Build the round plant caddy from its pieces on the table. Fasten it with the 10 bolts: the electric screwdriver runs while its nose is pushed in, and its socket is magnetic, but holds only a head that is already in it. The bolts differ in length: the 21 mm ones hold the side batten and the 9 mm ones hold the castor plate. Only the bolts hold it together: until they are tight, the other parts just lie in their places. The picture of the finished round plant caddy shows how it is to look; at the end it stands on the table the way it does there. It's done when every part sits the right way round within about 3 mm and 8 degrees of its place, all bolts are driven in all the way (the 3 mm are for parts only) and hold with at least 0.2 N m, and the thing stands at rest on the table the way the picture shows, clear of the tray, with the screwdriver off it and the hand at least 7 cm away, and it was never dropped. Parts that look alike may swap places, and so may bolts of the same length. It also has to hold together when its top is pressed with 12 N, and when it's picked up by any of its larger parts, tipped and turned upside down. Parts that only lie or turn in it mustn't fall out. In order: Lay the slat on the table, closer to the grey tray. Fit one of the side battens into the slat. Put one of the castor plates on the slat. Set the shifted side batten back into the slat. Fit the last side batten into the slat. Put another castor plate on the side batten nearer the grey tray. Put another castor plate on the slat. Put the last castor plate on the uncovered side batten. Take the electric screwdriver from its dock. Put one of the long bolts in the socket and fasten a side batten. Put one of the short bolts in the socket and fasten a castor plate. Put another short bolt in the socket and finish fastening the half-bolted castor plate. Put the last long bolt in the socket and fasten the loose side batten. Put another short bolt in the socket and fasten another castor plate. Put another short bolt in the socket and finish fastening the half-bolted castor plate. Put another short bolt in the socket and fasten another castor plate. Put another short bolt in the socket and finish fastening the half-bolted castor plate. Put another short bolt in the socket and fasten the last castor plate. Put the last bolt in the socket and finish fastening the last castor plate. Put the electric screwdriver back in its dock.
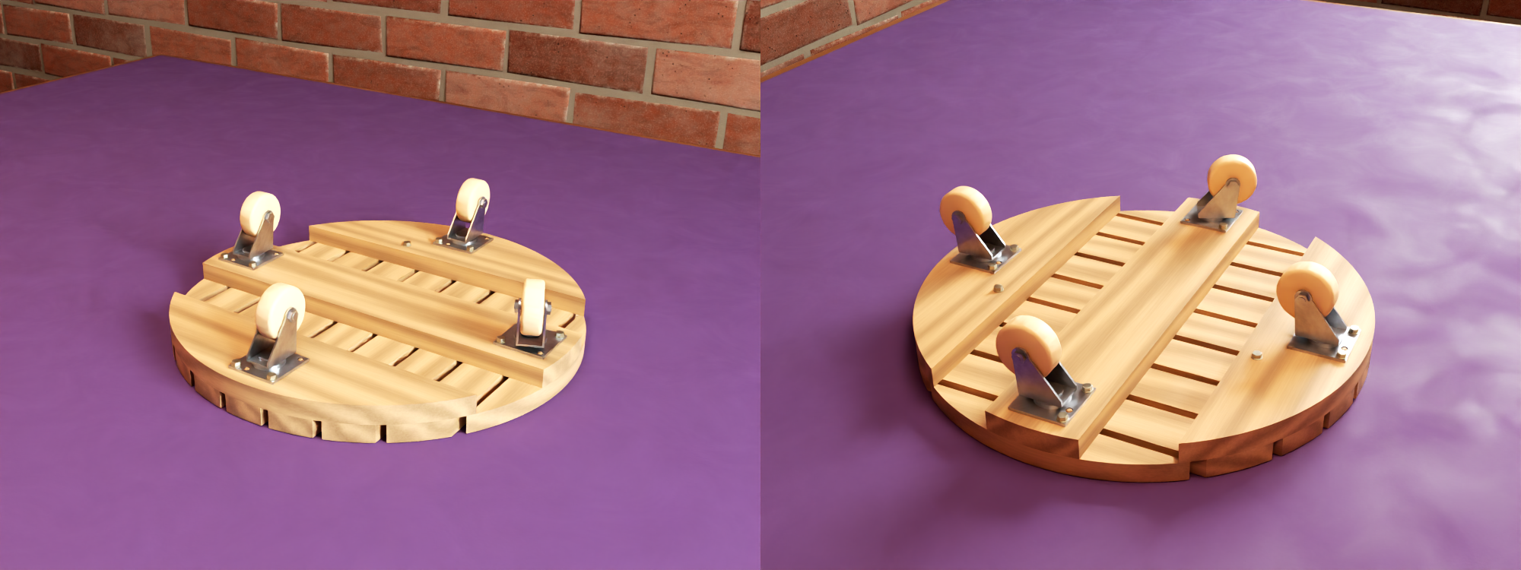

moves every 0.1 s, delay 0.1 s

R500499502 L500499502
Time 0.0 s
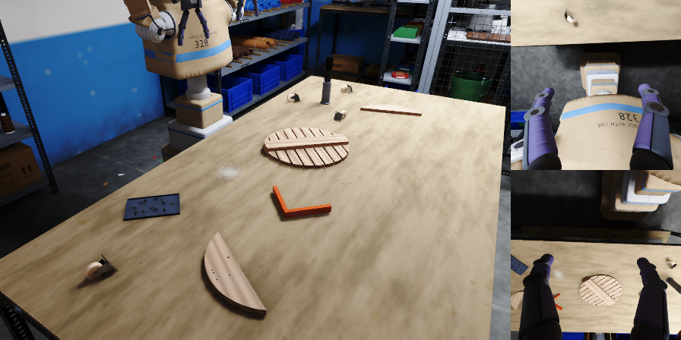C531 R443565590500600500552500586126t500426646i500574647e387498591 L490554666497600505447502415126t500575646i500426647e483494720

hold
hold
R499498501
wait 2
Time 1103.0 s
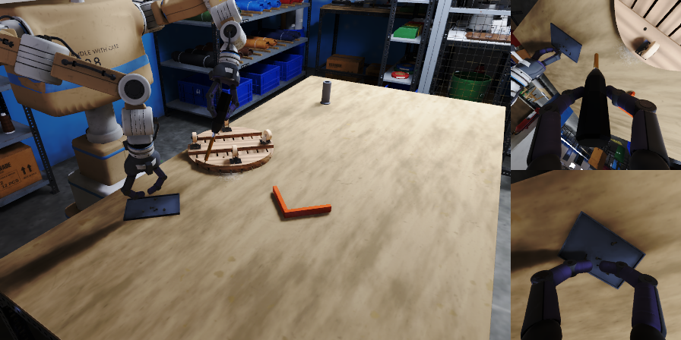C531 R425640450488599512570499571008t500487630i500512631e383546448 L475598498487583446573545551026t500520645i500478646e463527586

R497500499497464495500 L523498508511518481500
R497500499498465495500 L516503508509514484500
R497501499499464495500 L511506507508511487500e488508481
R497501499499464496500 L505507505505507492500
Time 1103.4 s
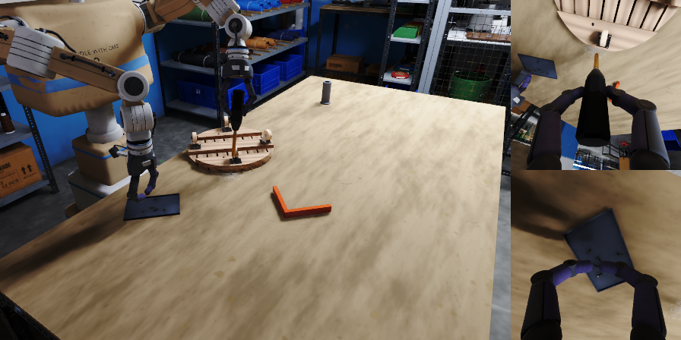C531 R425641449492600502522500597008t500487630i500512631e381542447 L486599501498593463593515534026t500520645i500478646e454522573

R497501499499463497500e497500497 L501507504502503496500
R497501499500464497500e496506495 L499504503501501498500
R497502498501464498500 L498502503e500507494
R498502497501464498500e498503498
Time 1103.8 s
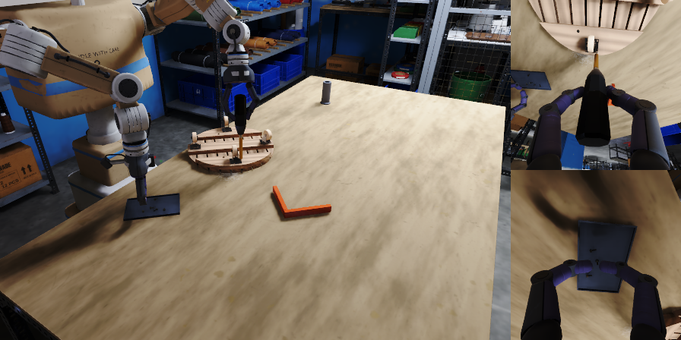C531 R424642448497600499468500595008t500487630i500512631e378542444 L488602503503595468596506528026t500520645i500478646e453525571

R497504499501463499500
R498502499500464499500e499505498 L499498502
R497503498500464499500
R497503498500464500500e500506499
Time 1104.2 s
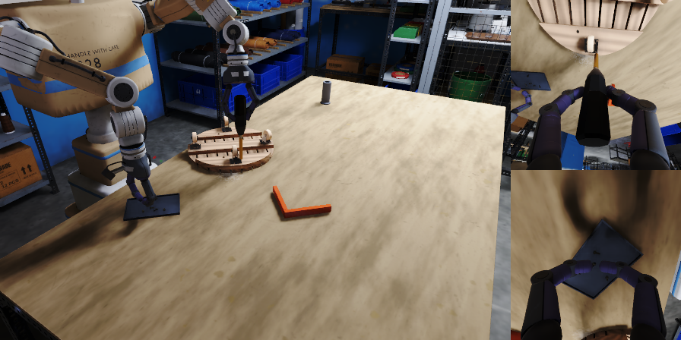C531 R424644448500600499423500563008t500487630i500512631e377542442 L488603503503595468596506528026t500520645i500478646e453526571

R498502498500466500500 Le499500497
R498502499501470500500e501505501
R499501500500475499500e500509499 L499497502e499501497
R497503500500482500500
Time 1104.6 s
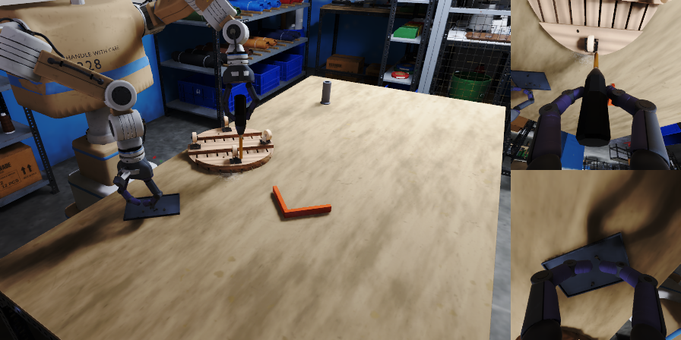C531 R423646447500600500401500517008t500487630i500512631e377543442 L488602503504595468596506528026t500520645i500478646e453526571

R499499500500489500500
R498501501500494500500
hold
R499498501
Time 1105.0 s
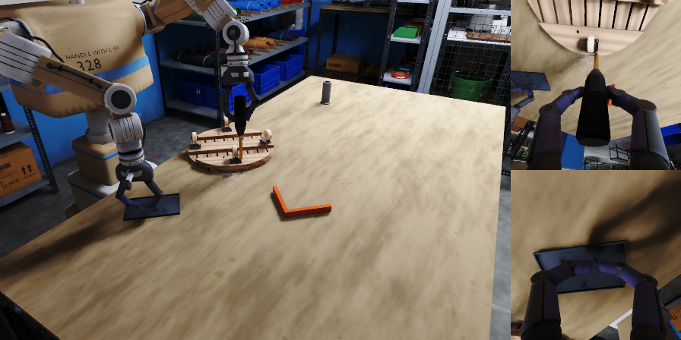C531 R423647447500600501400500497008t500487630i500512631e376544441 L487603503503595468596506528026t500520645i500478646e453526570

hold
hold
hold
hold
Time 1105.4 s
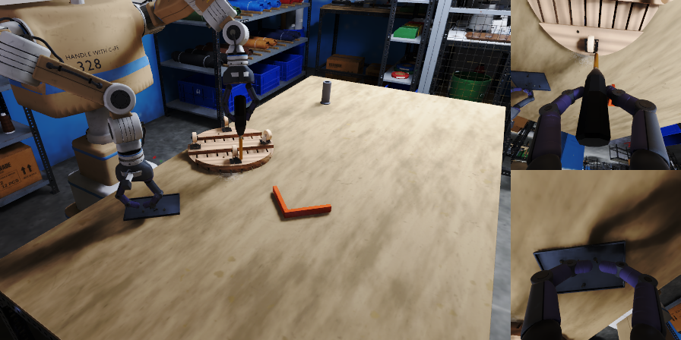C531 R423647447500600501400500497008t500487630i500512631e376544441 L487603503503595468596506528026t500520645i500478646e453526571

hold
hold
hold
hold
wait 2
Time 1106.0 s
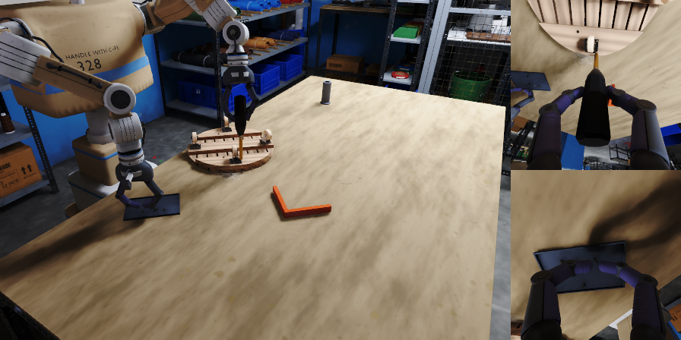C531 R423647447500600501400500497008t500487630i500512631e376544441 L487603503503595468596506528026t500520645i500478646e453526571

hold
hold
hold
hold
hold
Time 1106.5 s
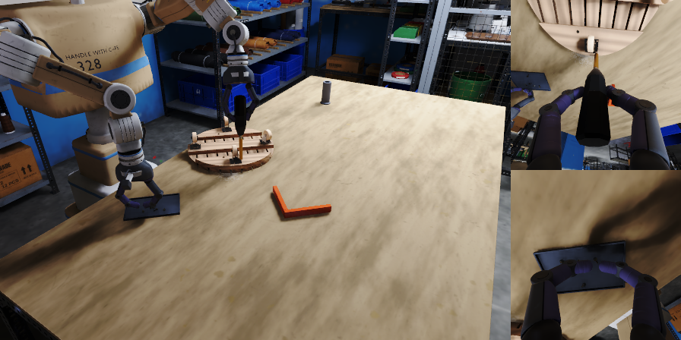C531 R423647447500600501400500497008t500487630i500512631e376544441 L487603503503595468596506528026t500520645i500478646e453526571

hold
hold
hold
hold
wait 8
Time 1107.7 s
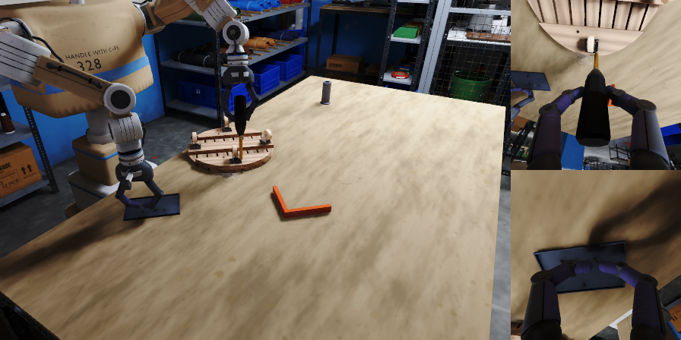C531 R423647447500600501400500497008t500487630i500512631e376544441 L487603503503595468596506528026t500520645i500478646e453526571

L498498503
L498499503
hold
L498499502
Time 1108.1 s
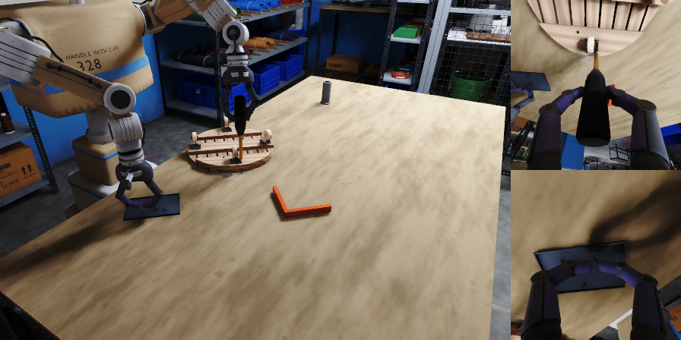C531 R423647447500600501400500497008t500487630i500512631e376544441 L487603503503595468596506528026t500520645i500478646e453526571

L498499502
L498500502
L498501502
L498501502
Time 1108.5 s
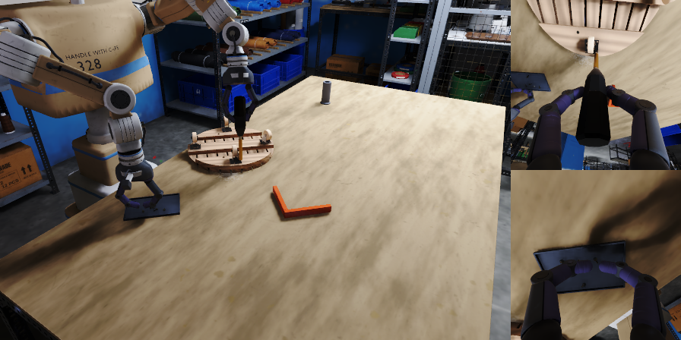C531 R423647447500600501400500497008t500487630i500512631e376544441 L487604503503595468596506528026t500520645i500478646e453526571

L499500502
L499500502
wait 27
L499498503
L499496503
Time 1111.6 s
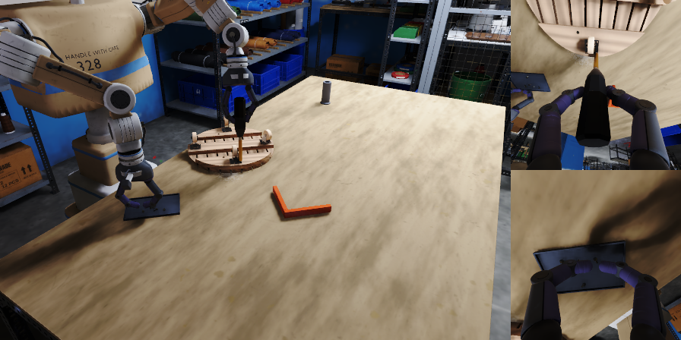C531 R423647447500600501400500497008t500487630i500512631e376544441 L487604503503595468596506528026t500520645i500478646e453527571

hold
hold
hold
L498498502
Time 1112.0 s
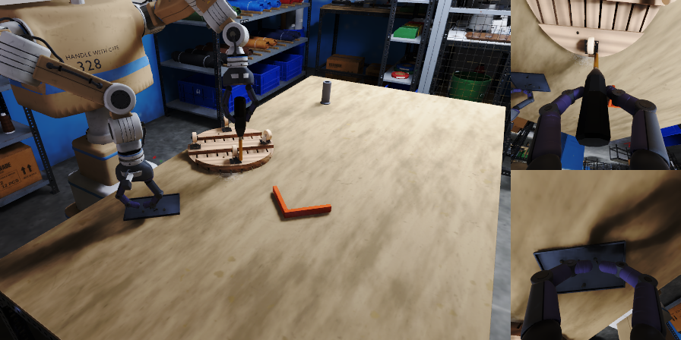C531 R423647447500600501400500497008t500487630i500512631e376544441 L487604503503595468596506528026t500520645i500478646e453526571

L499499503
L499500503
L499500502
L499500502
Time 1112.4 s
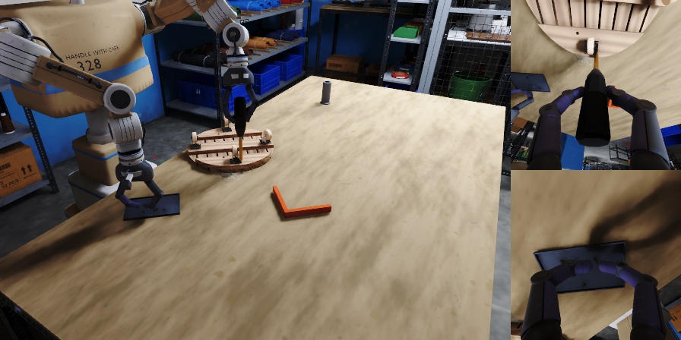C531 R423647447500600501400500497008t500487630i500512631e376544441 L487605503503595468596506528026t500520645i500478646e454526571

hold
hold
hold
hold
hold
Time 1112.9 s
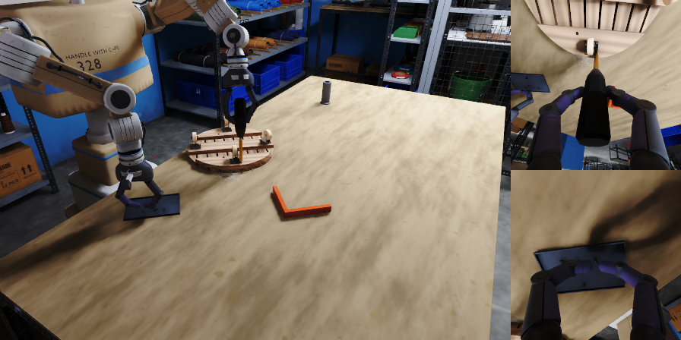C531 R423647447500600501400500497008t500487630i500512631e376544441 L487605503503595468596506528026t500520645i500478646e454527571

hold
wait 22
L498498501
hold
L498499502
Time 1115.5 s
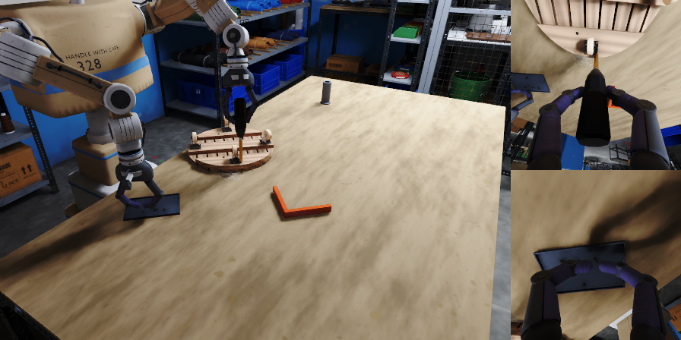C531 R423647447500600501400500497008t500487630i500512631e376544441 L487605503503595468596506528026t500520645i500478646e454527571

hold
L499499503
L499499503
hold
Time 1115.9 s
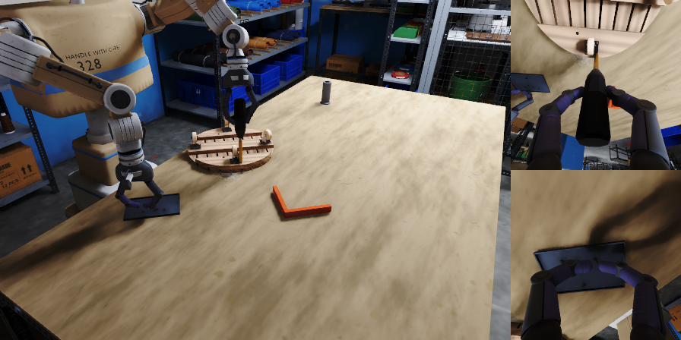C531 R423647447500600501400500497008t500487630i500512631e376544441 L487606503503595468596506528026t500520645i500478646e454527571

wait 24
L499499502
L499501502
L498503502
L498505502
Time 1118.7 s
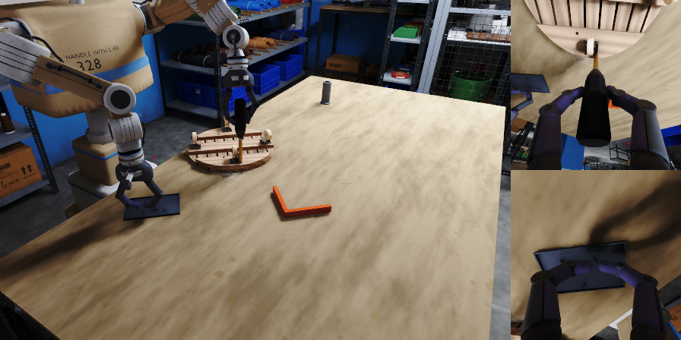C531 R423647447500600501400501497008t500487630i500512631e376544441 L487606503503595468596506528026t500520645i500478645e454527571

L499504502
hold
hold
hold
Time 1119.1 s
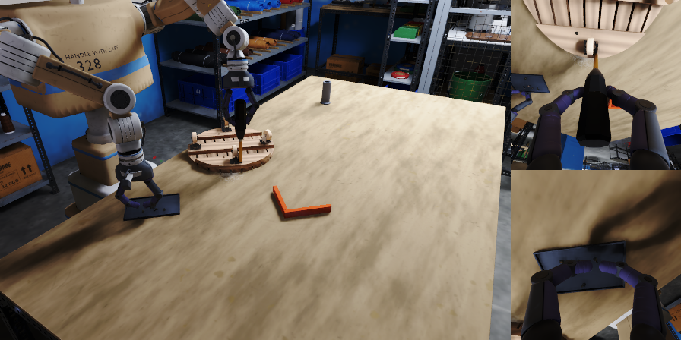C531 R423647447500600501400501497008t500487630i500512631e376544441 L487607503503595468596506528026t500520645i500478645e454528571

hold
hold
hold
Le501509496
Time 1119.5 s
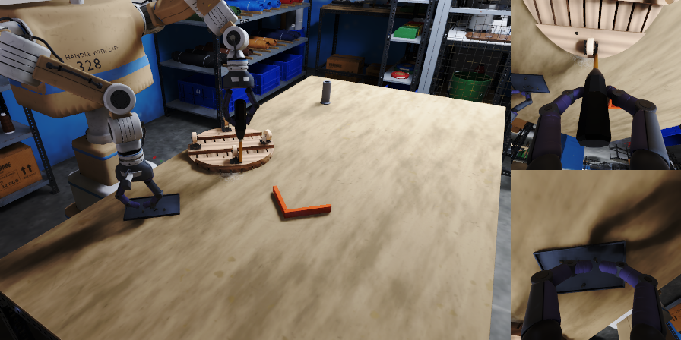C531 R423647447500600501400500497008t500487630i500512631e376544441 L487607503503595468596506528026t500520645i500478645e454528571

L498503502
hold
hold
hold
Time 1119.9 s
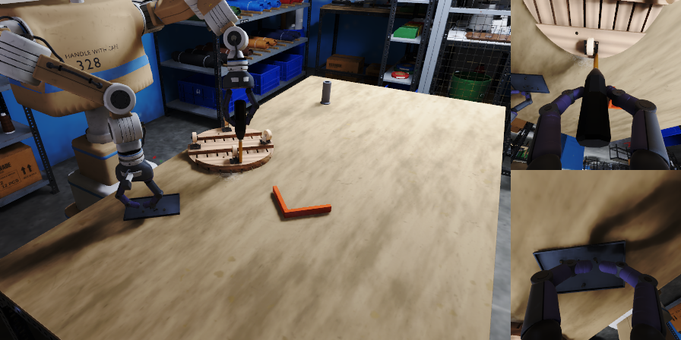C531 R423647447500600501400500497008t500487630i500512631e376544441 L487607503503595468596506528026t500520645i500478645e454529571

L498503503
hold
hold
hold
